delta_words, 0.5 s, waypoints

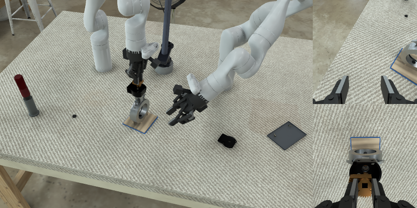R -72 732 893, 0 100 0, -50 0 -86, 20. L 61 776 722, -70 71 -9, -11 1 99, 48. Camera 989, 0 70 71, 100 0 0

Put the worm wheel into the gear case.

R left 1 down 2 tipaway 0 close 9 L right 0 tipaway 0
